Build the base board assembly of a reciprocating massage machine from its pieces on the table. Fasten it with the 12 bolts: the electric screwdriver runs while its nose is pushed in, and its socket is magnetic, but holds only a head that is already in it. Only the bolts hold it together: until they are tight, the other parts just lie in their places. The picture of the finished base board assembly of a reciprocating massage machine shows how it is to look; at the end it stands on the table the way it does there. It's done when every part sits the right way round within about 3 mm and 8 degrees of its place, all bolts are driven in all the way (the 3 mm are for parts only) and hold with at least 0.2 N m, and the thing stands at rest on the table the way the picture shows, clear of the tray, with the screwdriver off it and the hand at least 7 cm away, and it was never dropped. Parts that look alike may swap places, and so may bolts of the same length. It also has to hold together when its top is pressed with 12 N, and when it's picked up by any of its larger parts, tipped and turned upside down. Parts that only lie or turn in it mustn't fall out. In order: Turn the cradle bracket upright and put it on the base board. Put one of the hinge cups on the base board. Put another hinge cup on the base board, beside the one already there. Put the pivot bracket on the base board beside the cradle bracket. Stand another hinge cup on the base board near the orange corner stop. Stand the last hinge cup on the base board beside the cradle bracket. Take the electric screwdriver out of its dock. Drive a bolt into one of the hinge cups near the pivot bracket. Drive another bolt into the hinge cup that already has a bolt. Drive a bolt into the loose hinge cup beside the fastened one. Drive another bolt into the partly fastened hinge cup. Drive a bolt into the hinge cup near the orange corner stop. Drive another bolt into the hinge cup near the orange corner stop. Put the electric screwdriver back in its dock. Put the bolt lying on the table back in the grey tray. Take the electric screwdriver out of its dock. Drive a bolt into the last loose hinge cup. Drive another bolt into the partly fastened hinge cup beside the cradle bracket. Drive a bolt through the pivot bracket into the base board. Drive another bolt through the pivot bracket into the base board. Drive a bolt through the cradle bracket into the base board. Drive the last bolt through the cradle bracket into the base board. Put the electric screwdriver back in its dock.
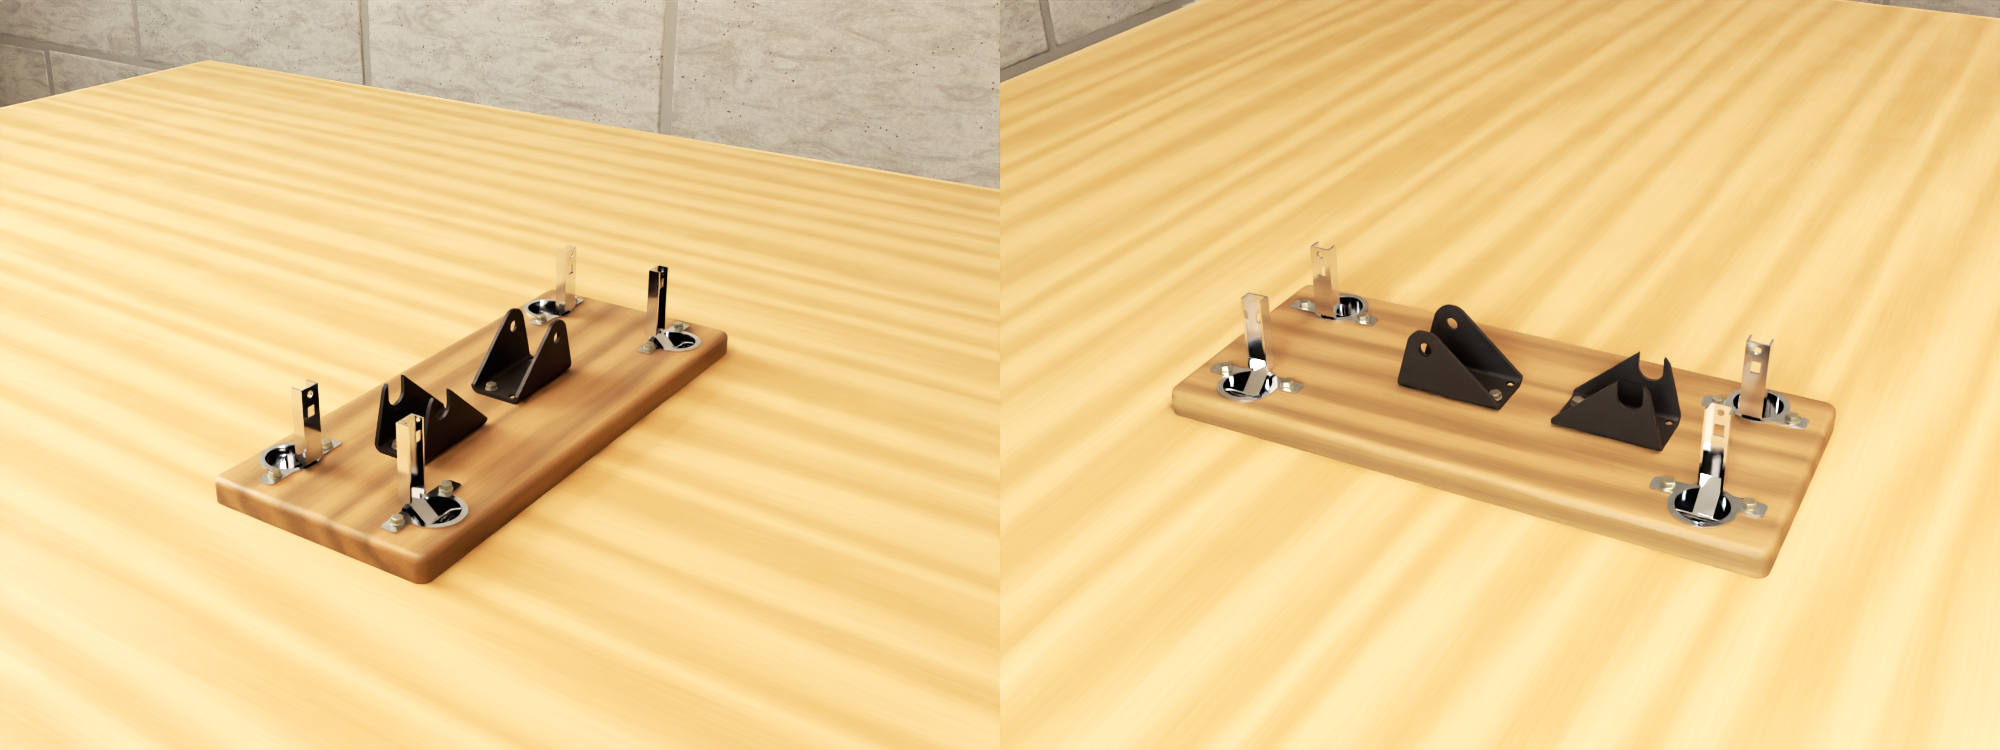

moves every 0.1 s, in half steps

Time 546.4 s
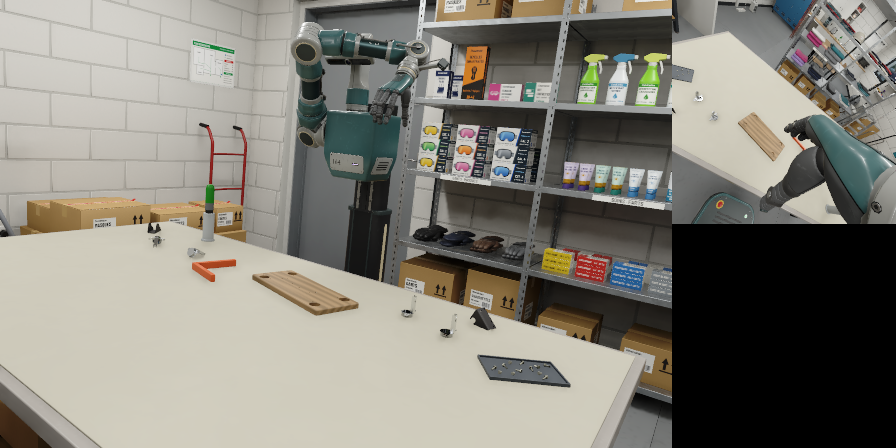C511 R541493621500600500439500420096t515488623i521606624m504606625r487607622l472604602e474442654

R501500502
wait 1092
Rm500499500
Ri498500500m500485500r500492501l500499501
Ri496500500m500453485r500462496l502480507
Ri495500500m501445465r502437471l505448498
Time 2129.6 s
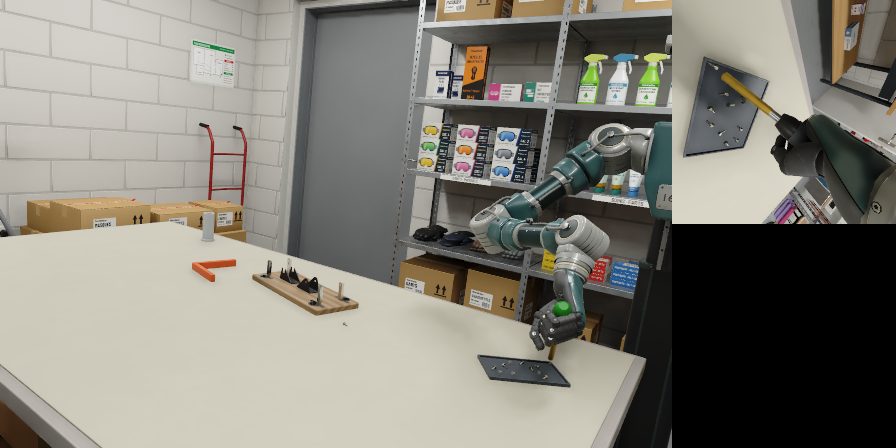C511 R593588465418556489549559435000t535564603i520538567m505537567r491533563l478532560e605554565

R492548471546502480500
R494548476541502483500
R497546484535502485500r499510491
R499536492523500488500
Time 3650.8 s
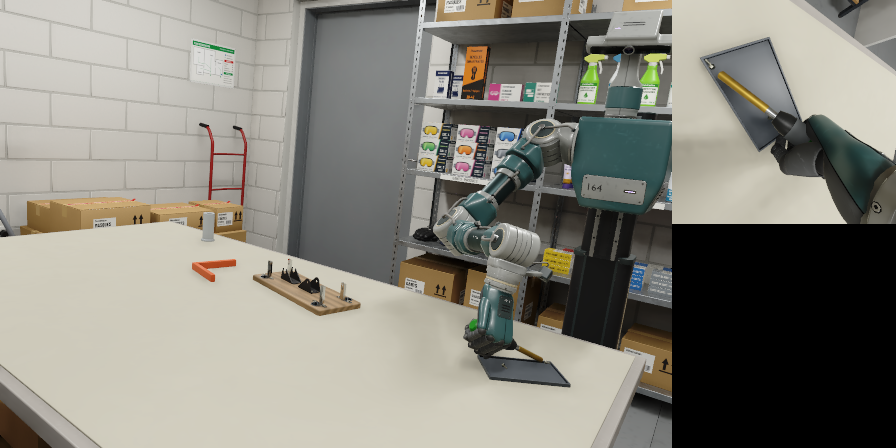C511 R576603487458580543518554418000t535565602i520539566m506538566r491534561l478533558e583558566

R507506497487492495500
R508508499484492494500
R510508498484494494500
R509506501490496496500
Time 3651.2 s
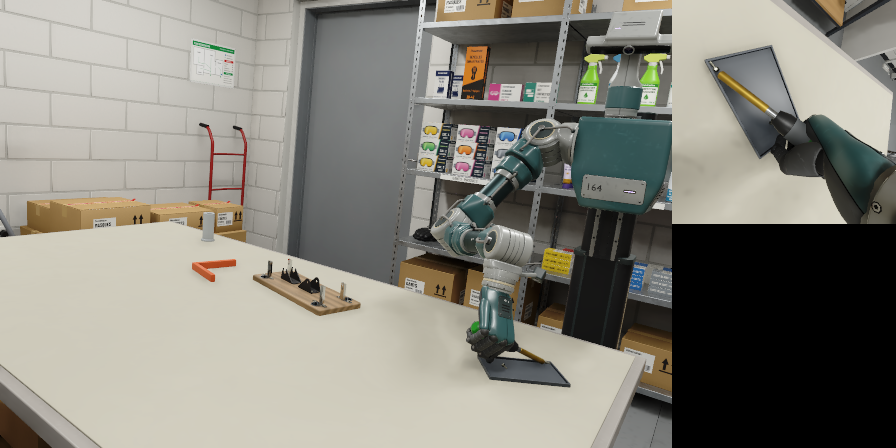C511 R577605486459586532524544413000t535565602i520539566m506538566r491534561l478533558e582560571

R508502503495498498500r498508494
R507500501
R509500501
R510500502m500507493r499508495
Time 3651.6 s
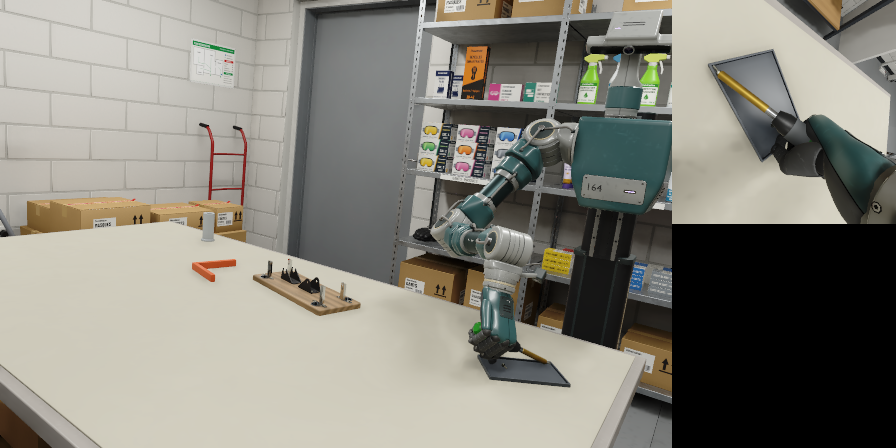C511 R578606486460586531525542413000t535565602i520539566m506538566r490534561l478533558e583560572

R509500501498498501500
R507504497487492495500i500507490
R508506492473486492500
R507506491466484491500
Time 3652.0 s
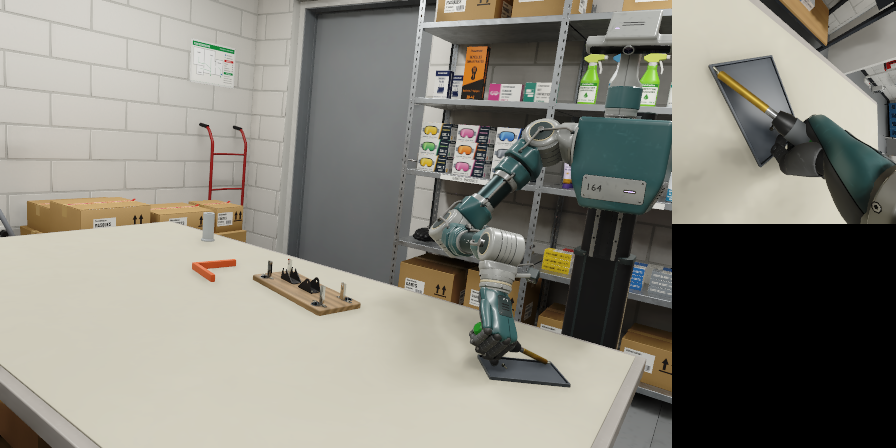C511 R579607484463591517532529410000t535565602i520539566m506538566r490534561l478533558e582561577

R507506491470486491500
R506502499493496499500r499509496
R506496508518506507500
R505494511531512513500
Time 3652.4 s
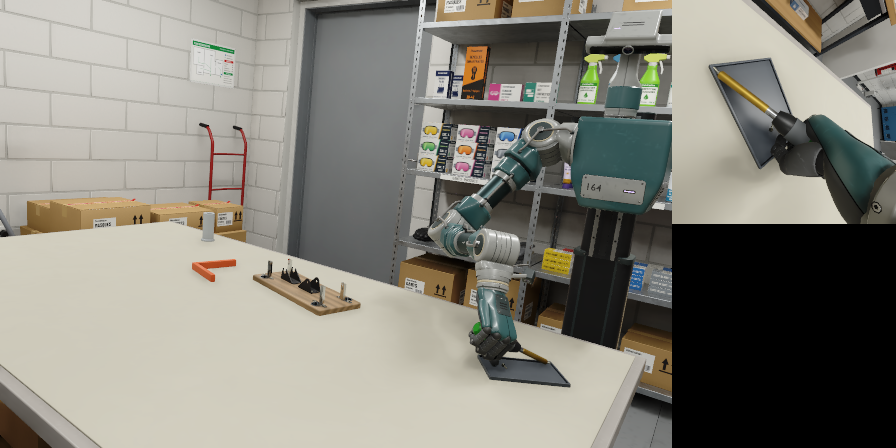C511 R579607484463591518531530410000t535565602i520539566m506538566r490534561l478533558e582562579

R504492514534514514500
R506490515534514514500
R505488513535514516500
R503488512535514516500
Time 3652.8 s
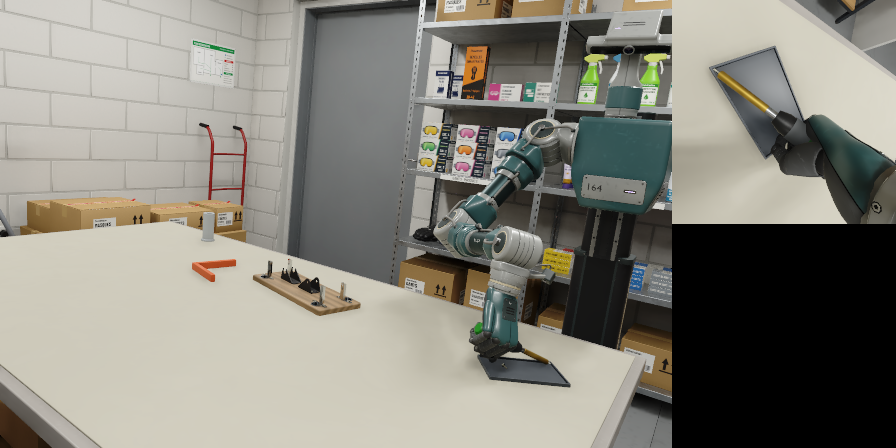C511 R579605488459579545517555418000t535565602i520539566m506538566r490534562l478533558e584560568

R505490511530512513500
R503496503506500504500m499508494
R504504494480488493500
R503508492467484490500
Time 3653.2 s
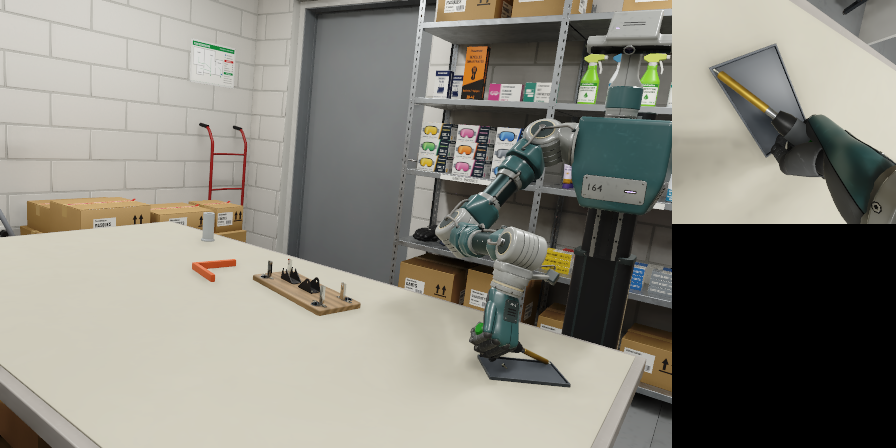C511 R579604488458578546516557419000t535565602i520539566m505538566r490534562l478533558e584559565

R503508492466484491500i501508491r500508494
R504506490465482489500
R503506488465482489500
R503506488465482489500
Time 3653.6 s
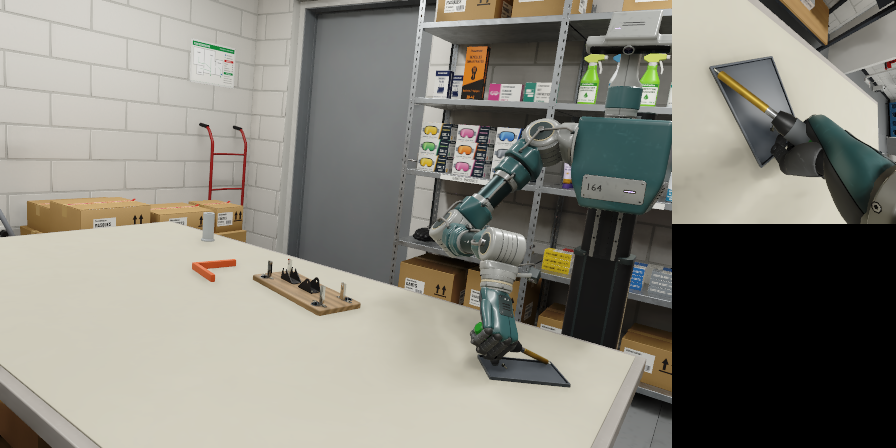C511 R579607484463591517531530410000t535565602i520539566m505538566r491534562l478533558e583562577

R504504490467482490500
R501500493478488494500r499508494
R498496496
R495494498m500507493
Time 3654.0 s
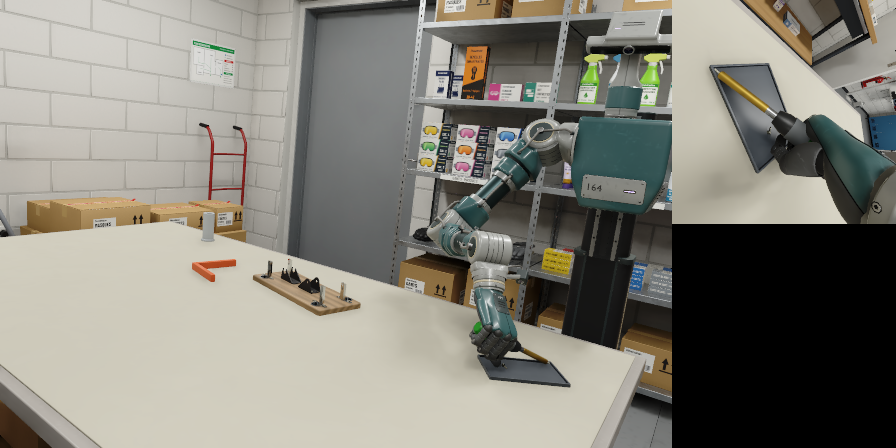C511 R579607482466594504538517409000t535565602i520539567m505538566r491534561l478533558e582563583

R494492496
R491490495
R490488496i500507490
R493492499r498508495
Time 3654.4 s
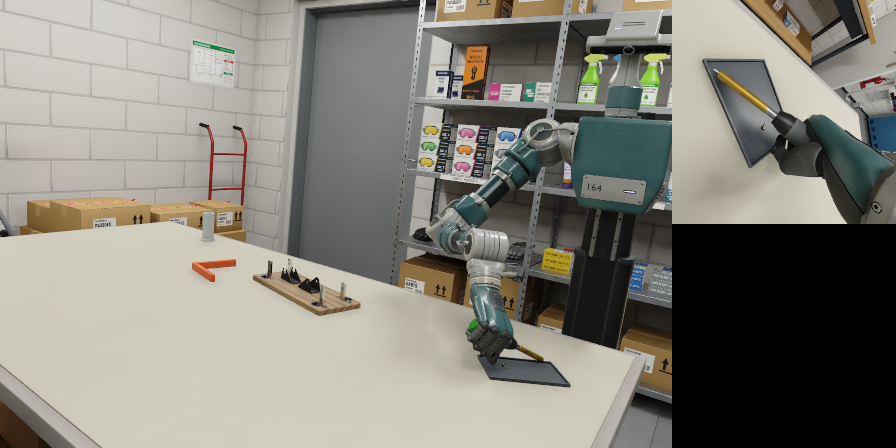C511 R577605481466594503539517409000t535565602i520539566m505538566r491534561l478533558e581562582

hold
R502496499
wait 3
Rr499508495
hold
